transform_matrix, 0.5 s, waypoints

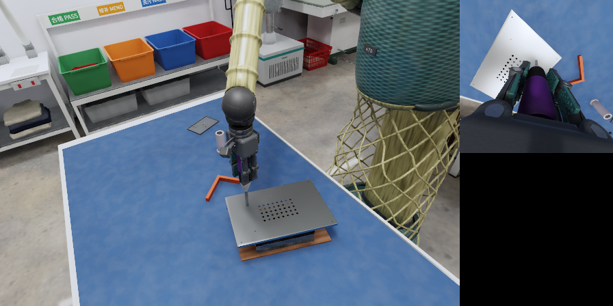R 760 196 240, 0 0 -100, 26 -97 0, 34. Base. Camera 971 819 831, -21 -76 -61, -94 33 -9
matrix: 0.965 0.262 0.000 0.760 0.262 -0.965 -0.004 0.196 -0.001 0.003 -1.000 0.240; gripper: 0.034
base: 0.000 0.000 0.000

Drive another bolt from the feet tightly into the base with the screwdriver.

matrix: 0.967 0.255 -0.005 0.760 0.255 -0.967 0.002 0.196 -0.004 -0.003 -1.000 0.248; gripper: 0.025
base: 0.000 0.000 0.001
